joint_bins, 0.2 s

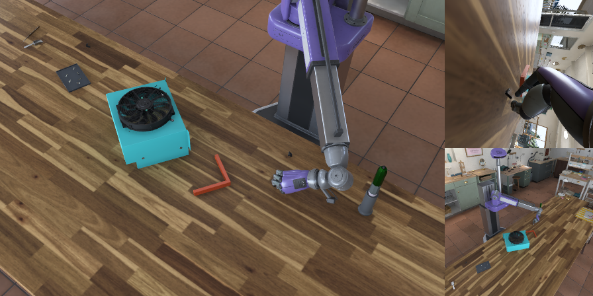R joints -40 72 260 124 101 -129, 622 263 32, -36 -73 -58, 89 -45 1, 0, tips 15 35 122, 16 61 122, 7 37 86, -9 31 78, -18 32 70. Torso joints 650. Base. Camera 1494 656 1344, -51 -37 -77, -59 81 0

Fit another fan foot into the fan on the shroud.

128 126 130 128 127 129 0 128 128 128 128 128 128 128 128 128 128 128 128 128 128 128 128 128 128 128
